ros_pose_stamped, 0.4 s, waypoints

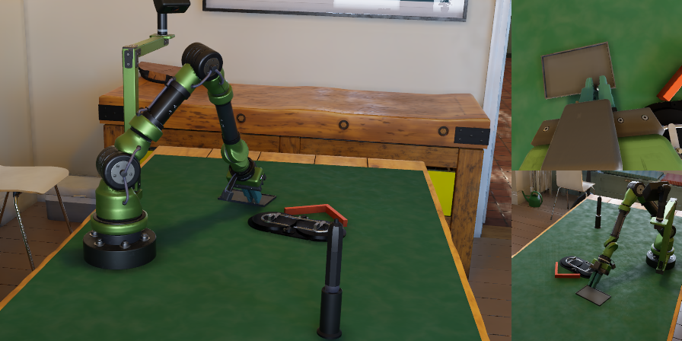R 267 419 786, 18 62 -77, 96 -28 0, 12. Camera 495 -1532 1449, -11 95 -29, 99 12 3
pose: {position: {x: 0.2667, y: 0.4190, z: 0.7856}, orientation: {x: -0.752, y: -0.564, z: -0.274, w: 0.204}}
gripper: {position: 0.0120}

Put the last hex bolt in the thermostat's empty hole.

pose: {position: {x: 0.2657, y: 0.4162, z: 0.7859}, orientation: {x: -0.710, y: -0.531, z: -0.370, w: 0.276}}
